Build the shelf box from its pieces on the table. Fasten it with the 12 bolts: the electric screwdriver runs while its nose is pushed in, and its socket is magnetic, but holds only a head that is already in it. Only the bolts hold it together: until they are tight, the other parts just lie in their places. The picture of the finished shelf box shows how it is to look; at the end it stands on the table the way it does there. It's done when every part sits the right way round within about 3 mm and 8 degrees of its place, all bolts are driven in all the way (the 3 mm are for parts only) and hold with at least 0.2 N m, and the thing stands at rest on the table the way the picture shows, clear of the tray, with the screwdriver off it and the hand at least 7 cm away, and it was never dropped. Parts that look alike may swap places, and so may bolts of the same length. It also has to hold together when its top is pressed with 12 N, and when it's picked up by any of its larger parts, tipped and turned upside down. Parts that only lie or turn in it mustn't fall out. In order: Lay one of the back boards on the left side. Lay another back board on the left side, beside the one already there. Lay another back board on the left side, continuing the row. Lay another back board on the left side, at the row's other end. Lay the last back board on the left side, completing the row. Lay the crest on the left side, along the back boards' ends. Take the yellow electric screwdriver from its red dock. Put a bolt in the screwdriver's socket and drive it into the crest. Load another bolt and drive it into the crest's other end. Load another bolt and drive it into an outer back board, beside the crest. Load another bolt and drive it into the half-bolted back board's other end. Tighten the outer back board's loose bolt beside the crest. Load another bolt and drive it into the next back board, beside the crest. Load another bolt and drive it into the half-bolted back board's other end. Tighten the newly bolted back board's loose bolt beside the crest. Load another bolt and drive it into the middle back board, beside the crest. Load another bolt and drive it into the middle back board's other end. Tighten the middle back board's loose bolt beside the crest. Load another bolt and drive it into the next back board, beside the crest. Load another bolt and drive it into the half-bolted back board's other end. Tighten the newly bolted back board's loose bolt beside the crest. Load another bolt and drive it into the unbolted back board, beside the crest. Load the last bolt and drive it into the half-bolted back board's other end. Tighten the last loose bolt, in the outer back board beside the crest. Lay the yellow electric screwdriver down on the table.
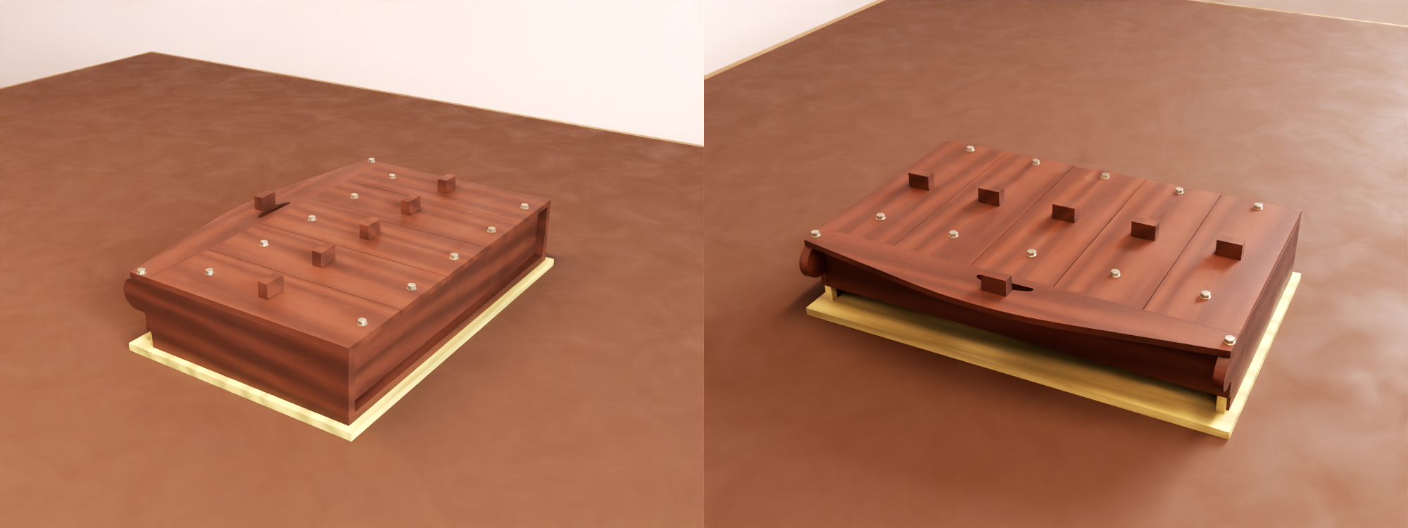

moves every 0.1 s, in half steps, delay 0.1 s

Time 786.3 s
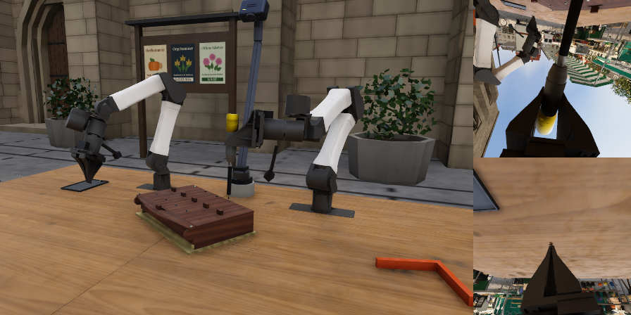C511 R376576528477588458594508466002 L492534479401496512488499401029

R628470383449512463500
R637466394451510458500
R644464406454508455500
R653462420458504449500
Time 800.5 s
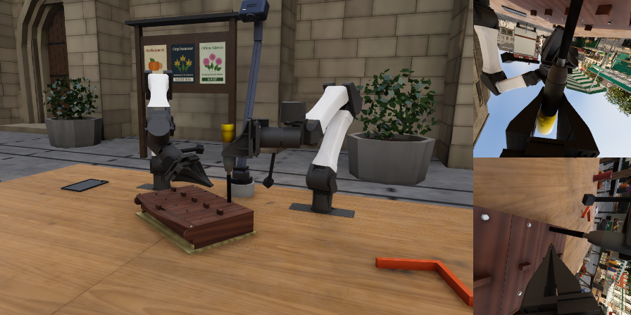C511 R484563481573559464554419476002 L491543477401503511489508401029

hold
hold
hold
hold
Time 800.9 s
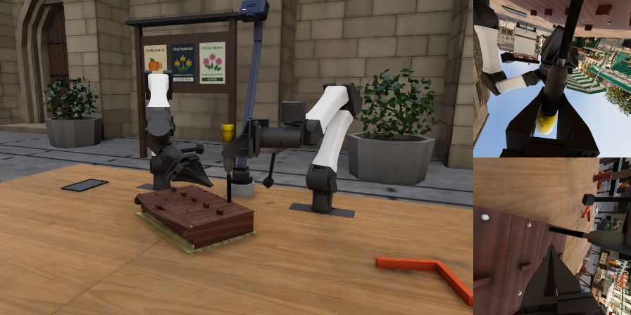C511 R484563481573559464554419476002 L491543477401503511489508401029

hold
hold
hold
hold
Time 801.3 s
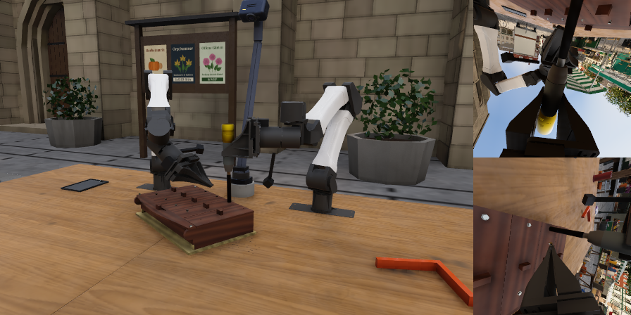C511 R484563481573559464554419476002 L491543477401503511489508401029

hold
hold
hold
hold
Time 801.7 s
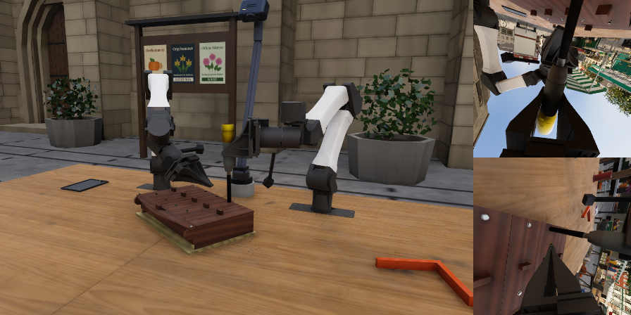C511 R484563481573559464554419476002 L491543477401503511489508401029

hold
hold
hold
L521596523536500469500
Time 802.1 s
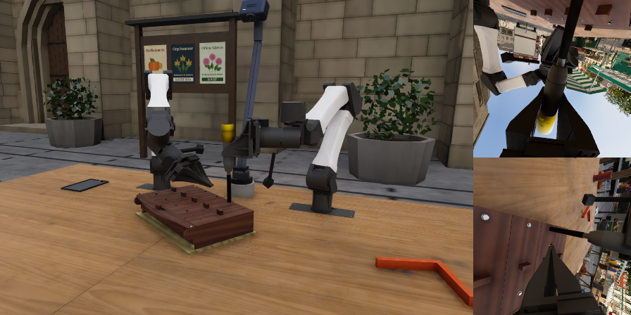C511 R484563481573559464554419476002 L491543477401503511489508401029

L512552512519500483500
L503512503503498497500
L500488500495496504500
L499472498489494509500
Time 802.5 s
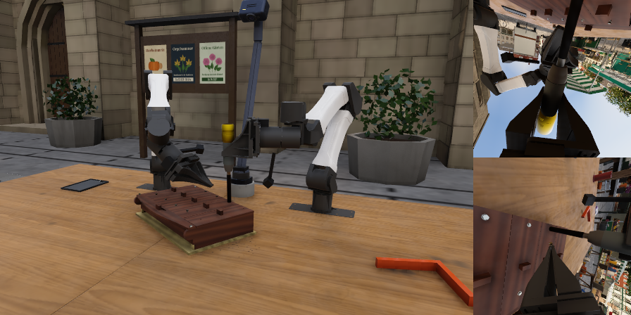C511 R484563481573559464554419476002 L491542477401502511489507401029

L498474496489492509500
L498472495487492510500
L497452493482492514500
L496432491476494519500
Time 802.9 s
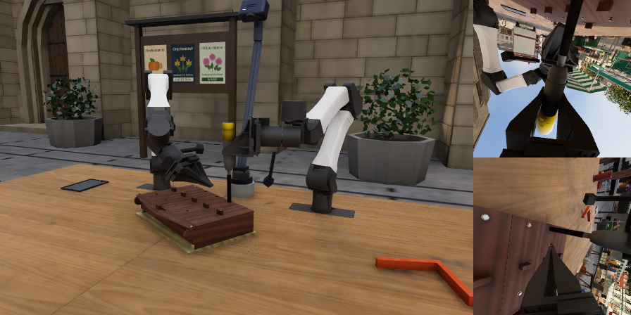C511 R484563481573559464554419476002 L491540477401501511489506401029

L496418491471496524500
L496406491468496527500
L496400491465496530500
L496396491
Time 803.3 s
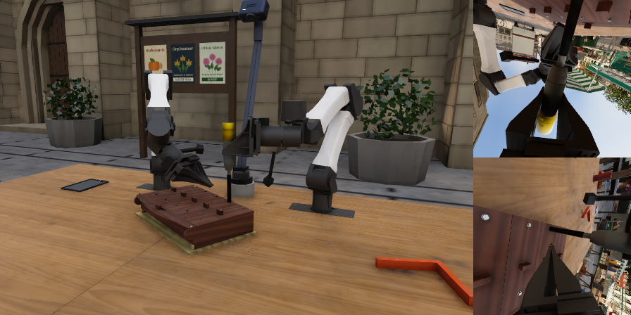C511 R484563481573559464554419476002 L491540477400500510491506401029

L496394491464496531500
L496390491462496532500
L496392491462496532500
L495400493
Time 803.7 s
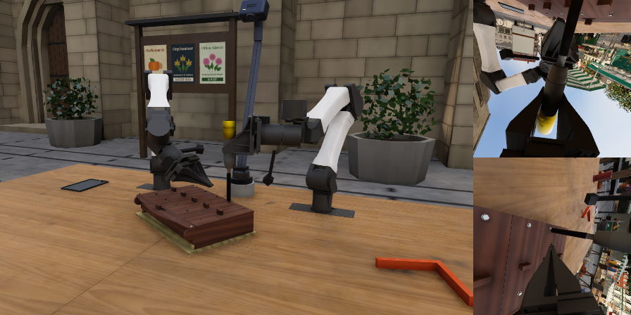C511 R484563481573559464554419476002 L491538477400498509491503400029

L495410493470498526500
L496416495472498525500
hold
L499422498
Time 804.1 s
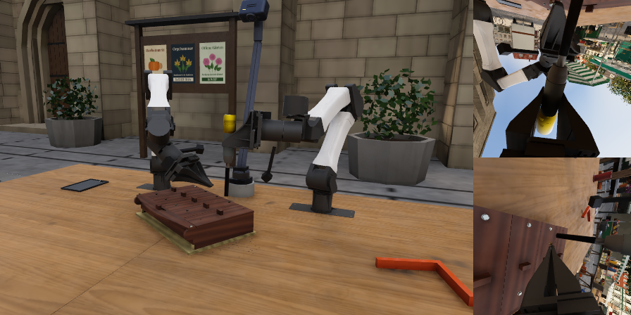C511 R484563481573559464554419476002 L491534477401495509491499400029

L504428505476500519500
L512434512478502519500
L518438521479504516500
L521446523481506513500
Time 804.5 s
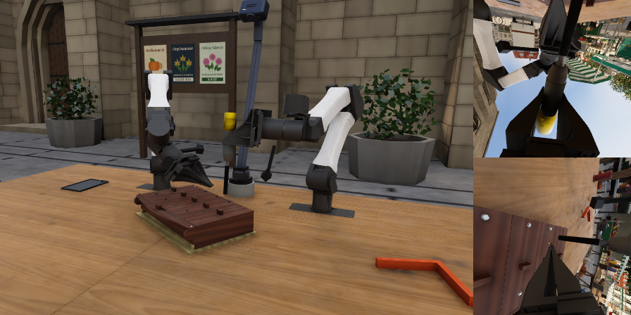C511 R484563481573559464554419476002 L491533477401493509491496400029

hold
L511466515
L507472506
hold
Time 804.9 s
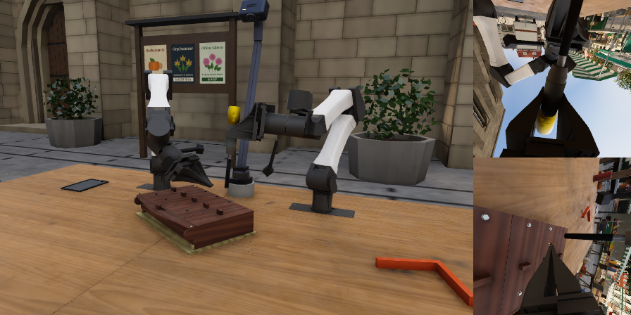C511 R484563481573559464554419476002 L493529480401491512489493401029

hold
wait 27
R491494489498508501500 L496452495484500514500
R479492477496518500500 L485434487479500518500
R458490459496534500500 L465426470482500519500
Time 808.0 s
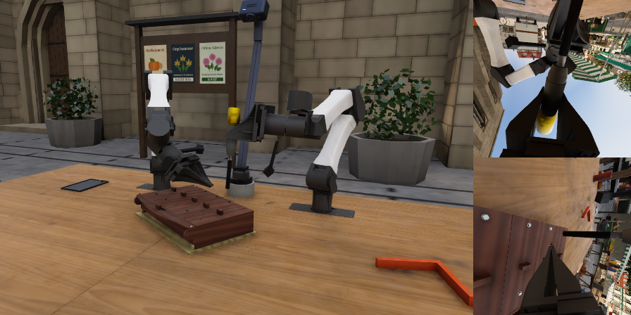C511 R484563481573559464554419476002 L493530480401492512488494401029

R437490440494550501500 L443418451484500518500
R412488429494562501500 L422414432484500518500
R396486423494570501500 L407420423484502518500
R394484428493568499500 L397438419486502517500
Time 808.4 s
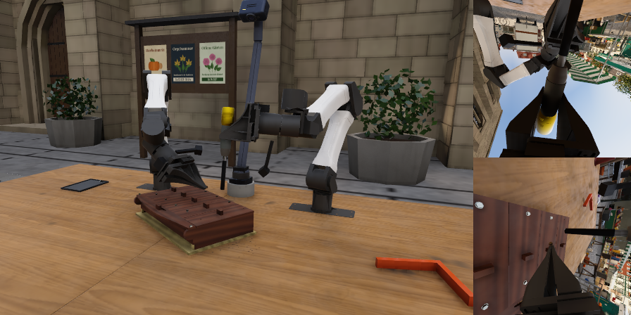C511 R478563476566559454550419468002 L487529475401493513487496401029

R399484439494562496500 L391458417489502516500
R420488457494550496500 L399474424489500514500
R441490471495536498500 L410482435488500512500
R464490483 L432480449
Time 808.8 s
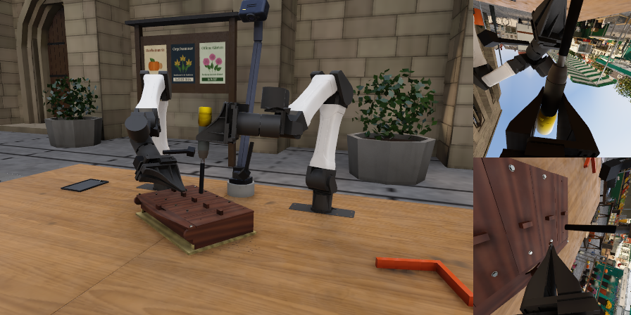C511 R464563467551559437539419456002 L473530464401495515485499401029

L449474463482498514500
R488488497 L463464475481498517500
L473454483481498517500
R491490500 L480446489
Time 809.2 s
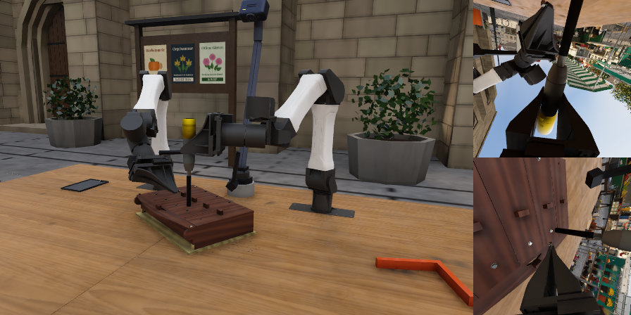C511 R461563466546559433536419454002 L466536458401498515485502401029

hold
hold
hold
hold
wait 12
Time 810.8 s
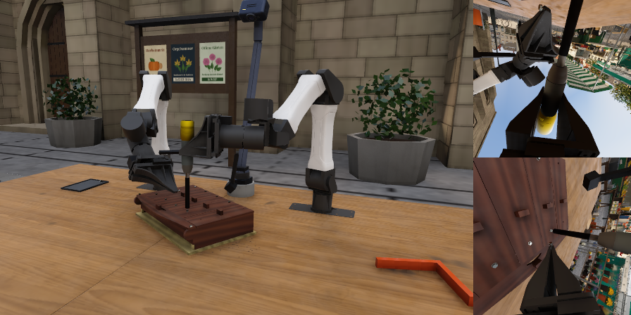C511 R461563466546559433536419454002 L465537458401498515485502401029

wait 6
L485442491
R495492498497502499500 L489456490484500514500
R500496500499500498500 L493476490491500508500
R502496499500498500500 L495484489494500507500
L495488489
L493490490496500506500
L495490493495500504500
L496496495499500503500
